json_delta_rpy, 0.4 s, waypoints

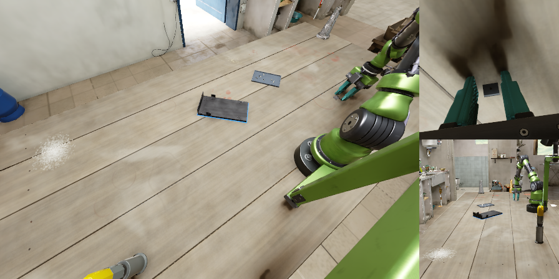R 157 -390 16, 6 16 -99, -94 33 0, 33. Camera 37 463 531, 43 -28 -85, -55 -84 0

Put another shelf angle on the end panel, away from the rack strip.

{"arm": {"position": {"x": 0.0, "y": 0.0, "z": -2.0}, "rotation": {"roll": 0.0, "pitch": -0.1, "yaw": -0.1}, "grip": 0.32}}
